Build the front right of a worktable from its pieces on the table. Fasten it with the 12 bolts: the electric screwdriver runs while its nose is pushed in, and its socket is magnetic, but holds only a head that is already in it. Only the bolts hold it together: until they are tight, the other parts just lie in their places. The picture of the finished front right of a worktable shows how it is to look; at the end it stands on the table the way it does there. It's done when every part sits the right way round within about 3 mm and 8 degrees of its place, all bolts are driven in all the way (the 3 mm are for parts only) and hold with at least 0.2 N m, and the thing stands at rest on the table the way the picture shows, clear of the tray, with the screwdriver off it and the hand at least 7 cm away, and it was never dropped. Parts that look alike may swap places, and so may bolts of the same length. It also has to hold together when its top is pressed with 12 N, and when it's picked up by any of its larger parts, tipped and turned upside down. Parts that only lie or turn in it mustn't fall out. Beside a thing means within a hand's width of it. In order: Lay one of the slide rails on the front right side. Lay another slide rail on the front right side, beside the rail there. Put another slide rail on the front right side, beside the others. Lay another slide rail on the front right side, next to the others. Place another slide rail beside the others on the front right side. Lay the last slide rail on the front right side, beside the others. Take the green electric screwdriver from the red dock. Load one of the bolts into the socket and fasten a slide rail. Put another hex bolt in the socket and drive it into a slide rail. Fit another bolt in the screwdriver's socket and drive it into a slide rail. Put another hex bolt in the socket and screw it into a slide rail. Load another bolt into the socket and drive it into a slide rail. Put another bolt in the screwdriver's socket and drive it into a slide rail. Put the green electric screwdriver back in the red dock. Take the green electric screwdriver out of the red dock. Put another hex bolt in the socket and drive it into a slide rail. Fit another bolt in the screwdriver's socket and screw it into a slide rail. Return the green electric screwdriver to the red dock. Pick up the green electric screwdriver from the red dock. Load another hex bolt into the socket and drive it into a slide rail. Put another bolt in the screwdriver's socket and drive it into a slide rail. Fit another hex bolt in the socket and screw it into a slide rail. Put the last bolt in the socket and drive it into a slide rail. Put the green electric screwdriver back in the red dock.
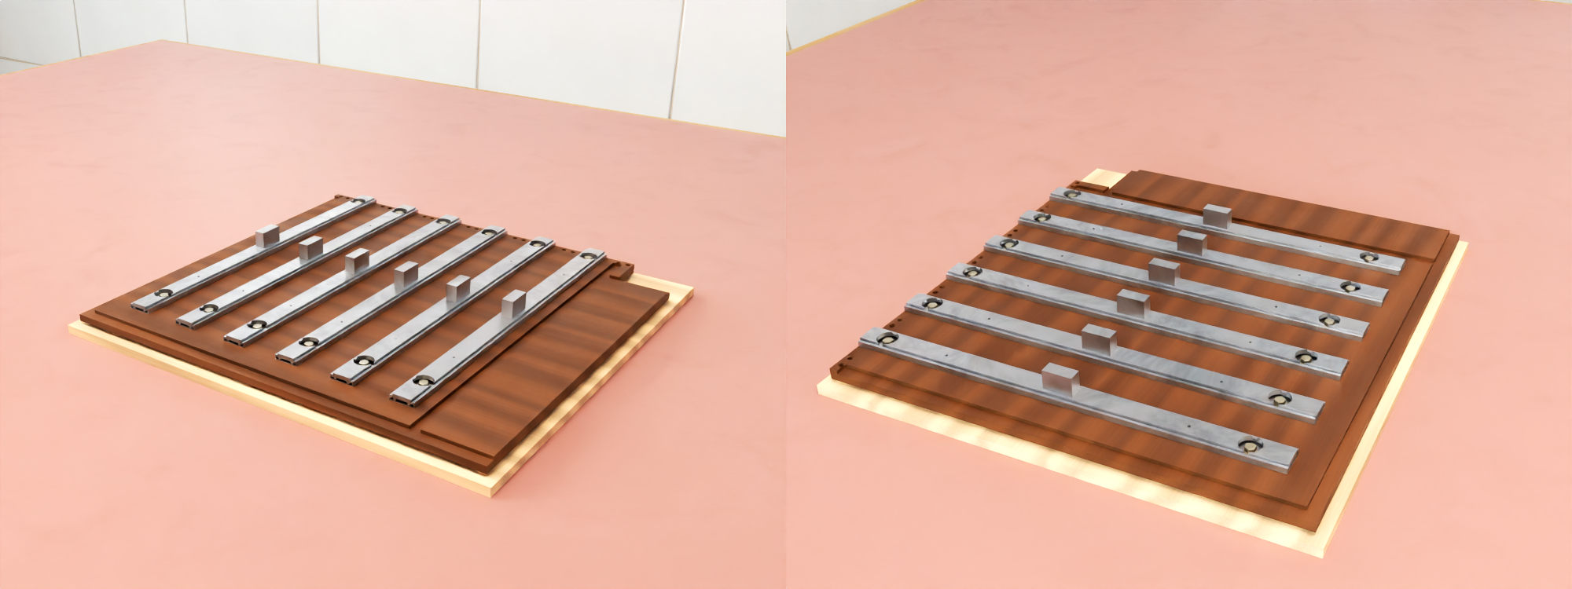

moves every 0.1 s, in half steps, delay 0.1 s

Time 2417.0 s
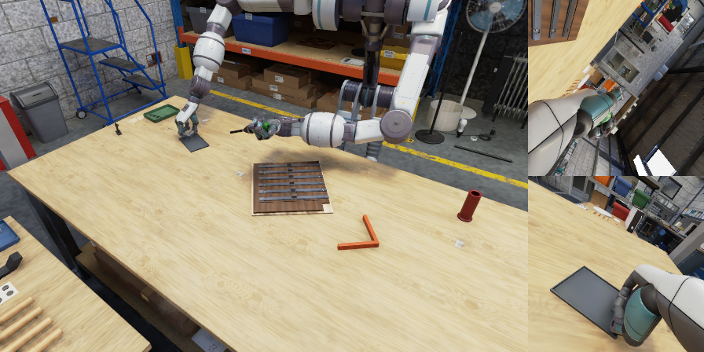C537 R403712611504600494424499435000t524551633i528565635m509554580e457576702 L489639526458413474534458584000t585383598i531441602m507449591e622661533

R502498500m500501499
R500494502500496500500t503514492m500501500
R498490502500488500500t502508495i502493495m500499504
R499490504500480500500t501498499i500503499m500498509
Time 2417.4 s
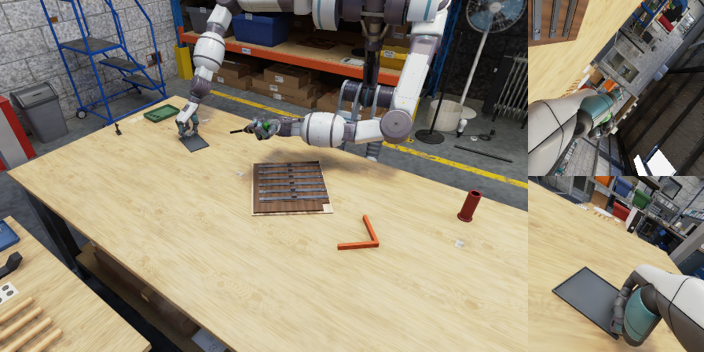C537 R403711611504600494425499434000t524551633i528565635m509556578e457575702 L489639526458413474534458584000t585383598i531441602m507449591e622661533

R500492508500476500500t500492501i499509501m500499509
R499492506500480500500t500492501m500500508
Rm500500507
R500498502500496500500
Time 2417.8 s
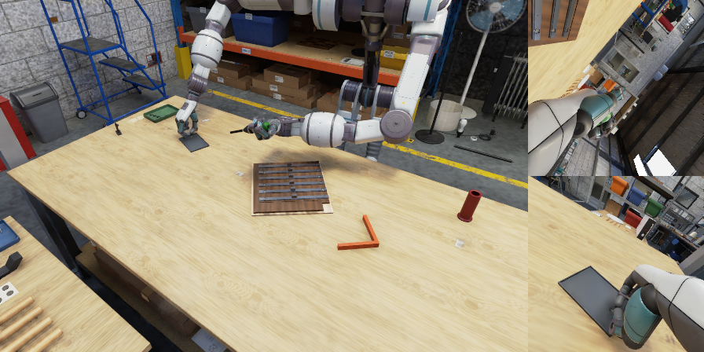C537 R403709612504600495435499424000t524545633i527572635m509554588e457572701 L489639526458413474534458584000t585383598i531441602m507449591e622661533

hold
hold
hold
hold
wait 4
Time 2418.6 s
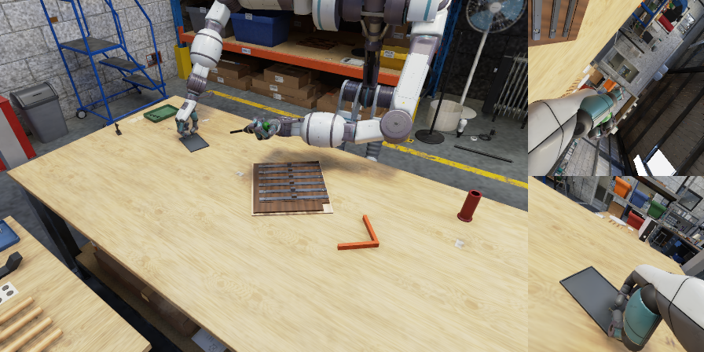C537 R403709612505600495437499423001t524543633i527574636m509554593e457572701 L489639526458413474534458584000t585383598i531441602m507449591e622661533

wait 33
R502500500
R502502498500496498500
R502504500500492500500
R500504502500492500500
R500504498500492500500
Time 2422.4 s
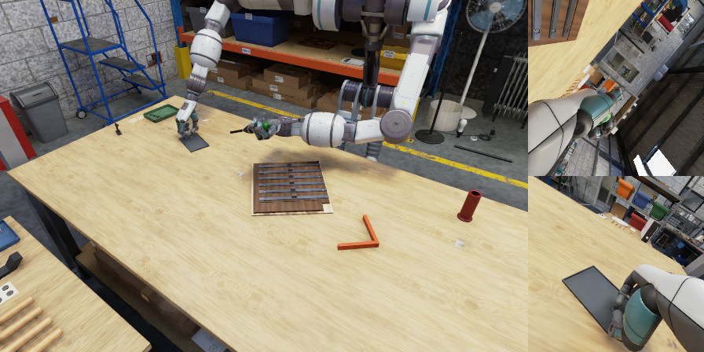C537 R403710612505600495440499420001t524543633i527574636m509554593e456572700 L489639526458413474534458584000t585383598i531441602m507449591e622661533

R502506498500492500500
R505510497500494500500
R503510497
R502510500
